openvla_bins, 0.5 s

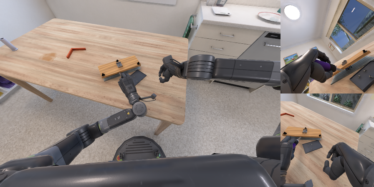R 103 -80 504, -38 47 80, 3 -85 52, 1, tips 17 35 106, 18 59 107, 7 43 74, -10 40 66, -21 39 60. L -94 -86 579, -43 -37 82, 21 85 49, 23, tips 16 -26 124, 23 -64 125, 6 -64 125, -10 -43 56, -22 -42 51. Base. Head -3 53. Camera 556, 0 -53 -85

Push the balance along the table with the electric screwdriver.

128 128 128 128 128 128 2 128 128 128 128 128 128 128 128 128 128 128 128 128 128 128 123 120 133 128 128 128 20 128 128 128 128 128 128 128 128 128 128 128 128 128 128 128 128 128 128 128 128
